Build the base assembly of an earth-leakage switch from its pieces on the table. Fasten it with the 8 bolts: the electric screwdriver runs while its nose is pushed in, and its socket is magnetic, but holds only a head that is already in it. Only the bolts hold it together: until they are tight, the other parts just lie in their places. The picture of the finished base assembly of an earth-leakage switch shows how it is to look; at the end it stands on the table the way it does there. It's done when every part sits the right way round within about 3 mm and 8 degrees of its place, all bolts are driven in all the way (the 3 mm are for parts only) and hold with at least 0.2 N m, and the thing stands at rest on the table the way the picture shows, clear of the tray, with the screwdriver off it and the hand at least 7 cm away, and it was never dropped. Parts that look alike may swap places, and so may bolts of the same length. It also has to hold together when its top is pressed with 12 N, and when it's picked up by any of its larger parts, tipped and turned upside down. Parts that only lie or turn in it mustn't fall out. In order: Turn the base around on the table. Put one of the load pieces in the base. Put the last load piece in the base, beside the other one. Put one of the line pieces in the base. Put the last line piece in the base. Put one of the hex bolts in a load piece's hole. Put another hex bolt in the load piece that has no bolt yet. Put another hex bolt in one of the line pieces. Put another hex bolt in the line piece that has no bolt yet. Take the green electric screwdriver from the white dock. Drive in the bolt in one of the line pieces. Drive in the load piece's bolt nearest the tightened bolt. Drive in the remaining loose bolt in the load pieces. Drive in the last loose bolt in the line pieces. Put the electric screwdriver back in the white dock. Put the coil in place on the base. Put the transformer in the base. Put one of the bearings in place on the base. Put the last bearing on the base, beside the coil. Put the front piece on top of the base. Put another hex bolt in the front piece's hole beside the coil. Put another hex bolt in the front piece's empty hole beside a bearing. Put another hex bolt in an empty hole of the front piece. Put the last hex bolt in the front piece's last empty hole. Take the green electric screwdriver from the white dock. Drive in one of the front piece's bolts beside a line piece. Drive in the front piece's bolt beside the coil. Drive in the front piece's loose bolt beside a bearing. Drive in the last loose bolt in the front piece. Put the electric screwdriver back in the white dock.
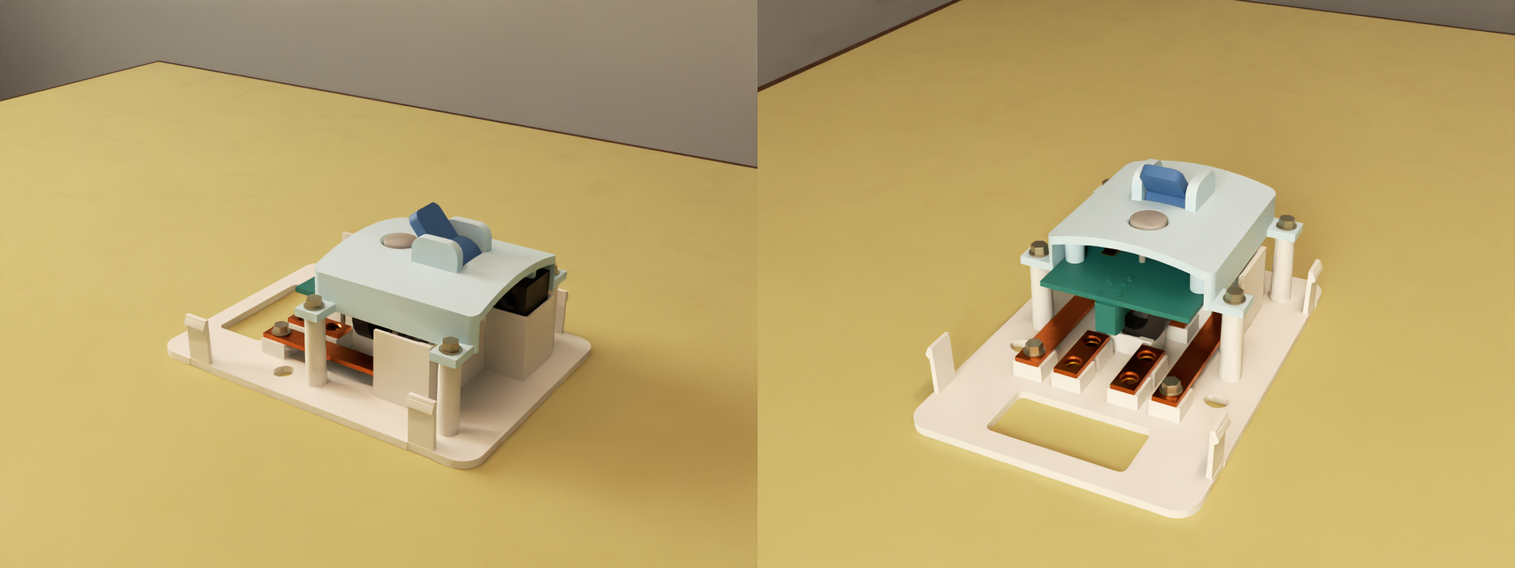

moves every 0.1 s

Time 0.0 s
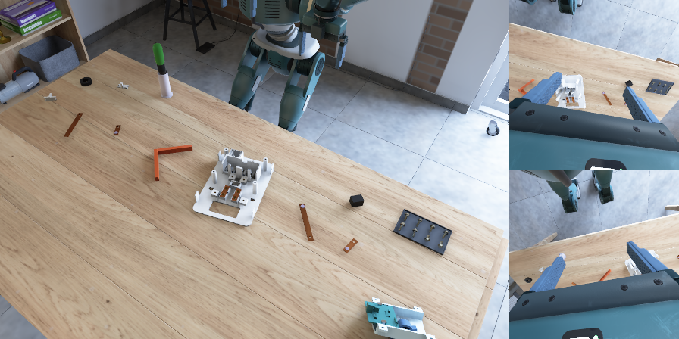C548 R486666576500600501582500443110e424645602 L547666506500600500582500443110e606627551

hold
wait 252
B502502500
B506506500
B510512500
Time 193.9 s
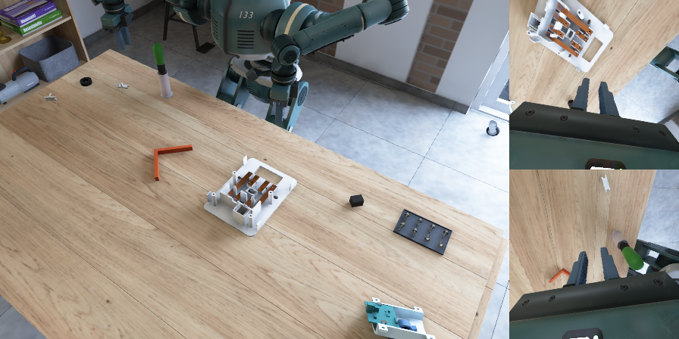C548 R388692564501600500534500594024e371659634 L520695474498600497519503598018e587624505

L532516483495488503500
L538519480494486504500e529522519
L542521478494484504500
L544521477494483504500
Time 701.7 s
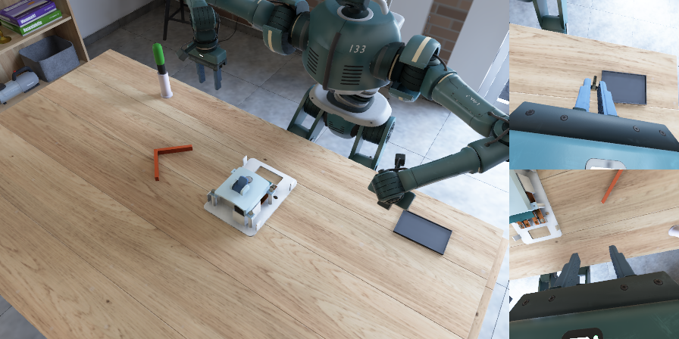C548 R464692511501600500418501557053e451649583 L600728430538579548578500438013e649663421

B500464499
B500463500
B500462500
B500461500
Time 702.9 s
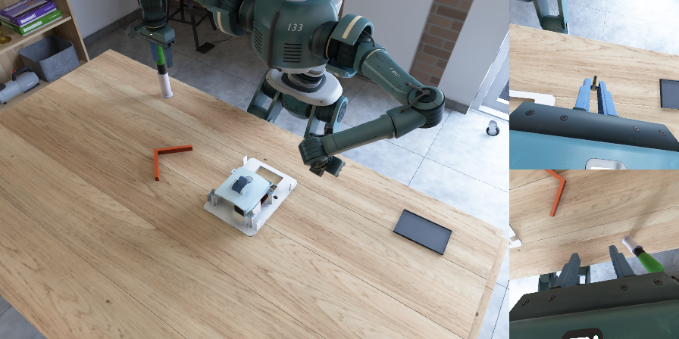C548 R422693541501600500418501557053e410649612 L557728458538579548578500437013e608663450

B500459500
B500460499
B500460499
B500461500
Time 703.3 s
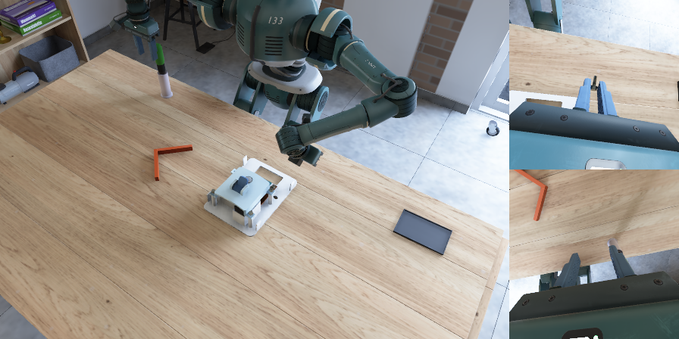C548 R408692551501600500418501558053e396649622 L543728468538579548578500437013e593663459

B500462500
B500463500
B500464499
B500465500
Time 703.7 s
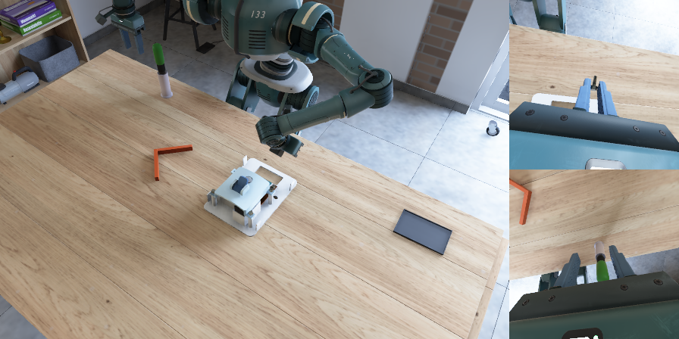C548 R395692560501600500418501558053e383649631 L530728477538579548578500437013e580663468

B500467500
B500468500
B500470499
B500471499
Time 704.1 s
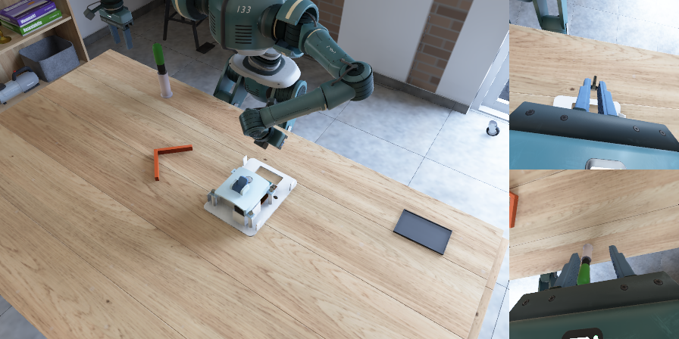C548 R384693567501600500418501558053e372649639 L519728485538579548578500437013e569663476

B500473500
B500475500
B500478500
B500480500
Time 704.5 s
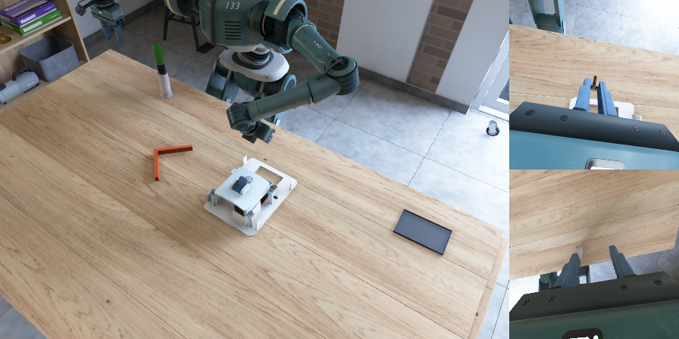C548 R376693573501600500418501558053e363649645 L511728491538579548578500437013e560663482

B500482500
B500483500
B500486500
B500488500
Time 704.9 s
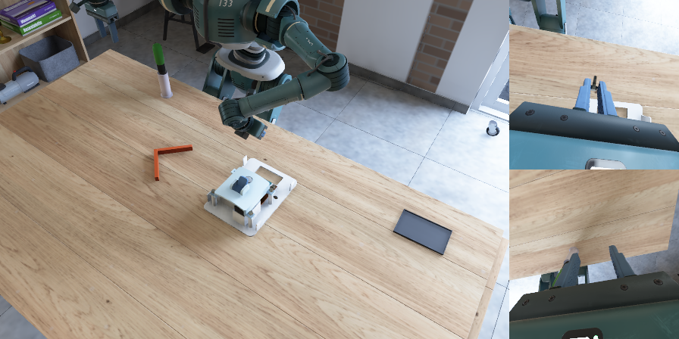C548 R370693577501600500418501558053e357649649 L505728494538579548578500437013e554663486

B500491500
B500493500
B500496500
hold
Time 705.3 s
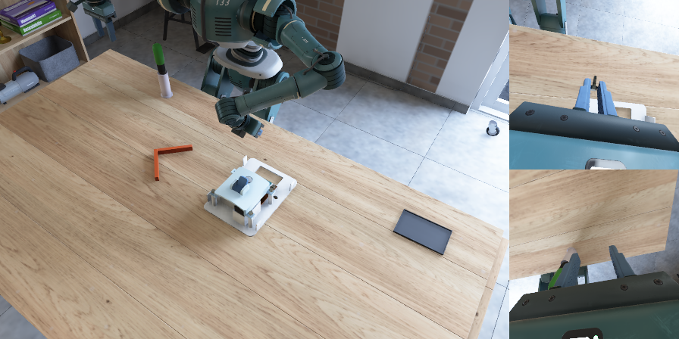C548 R368693578501600500418501558053e354649651 L503728496538579548578500437013e552663488

hold
hold
hold
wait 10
L499498499498499499500
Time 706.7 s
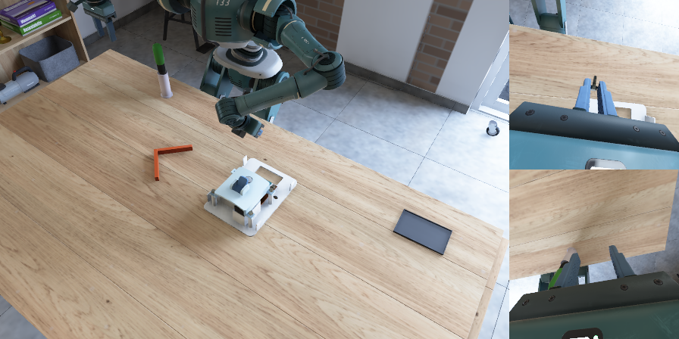C548 R369692578501600500418501558053e354649651 L503728496538579548578500437013e552663488

L499495497495498499500
L497491495491495498500
L496488492487493496500
L495485489483490495500
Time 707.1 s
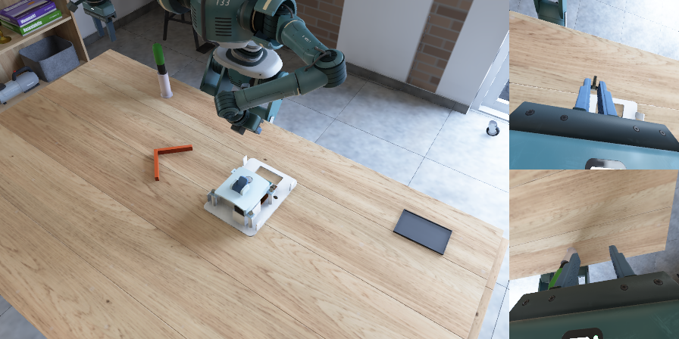C548 R369692578501600500418501558053e354649651 L502725494538583540581490443013e552661488

L493484487479488495500
L493486485477486496500
L492488485476486497500
L493491484476485498500
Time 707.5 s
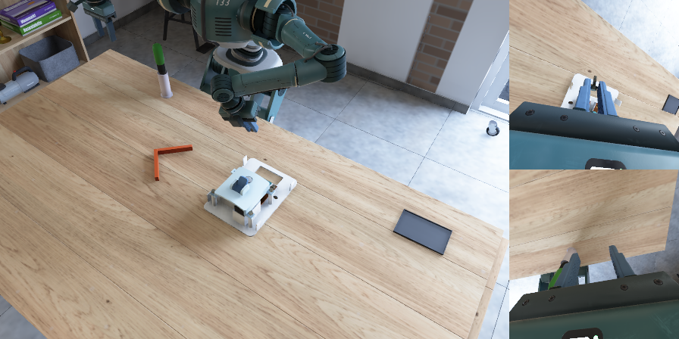C548 R369692578501600500418501558053e354649651 L499719488538590519589469467013e552657488

L493494485476485499500
L493497485477485501500
L492498485476485502500e497493500
L492499485476485504500
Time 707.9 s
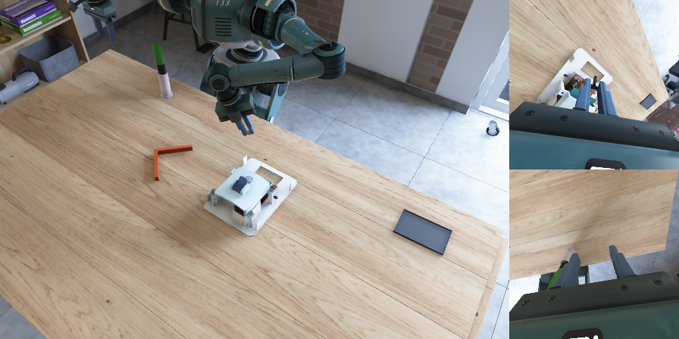C548 R369693578501600500418501558053e354649651 L496717481536593495593464499013e550655488

L492499484477485505500
L491500484478485507500
L491502485477485508500
L492503485477485509500
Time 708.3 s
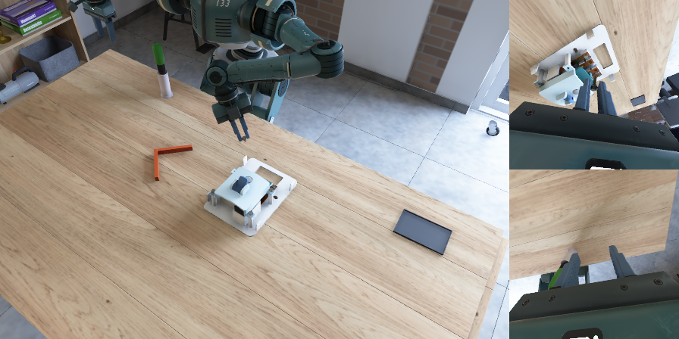C548 R369692578501600500418501558053e354649651 L493717475532590471592477531013e549654488

L492504485478485510500
L492508486479486512500
L491511486479487513500e494505497
L491514486480488514500
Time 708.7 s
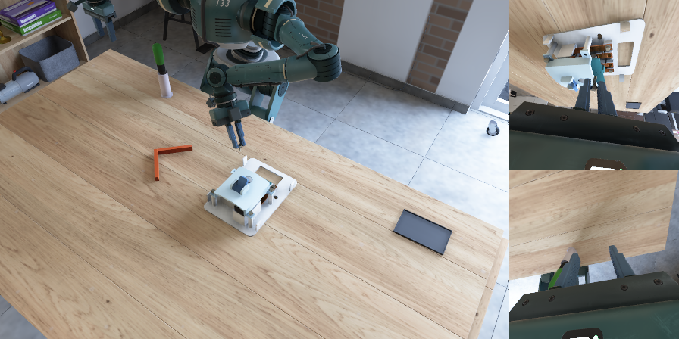C548 R369692578501600500418501558053e354649651 L489720469526582449585505552013e547656487

L492517487481489514500
L494521489484491512500
L495522492488493510500
L496520495492495507500
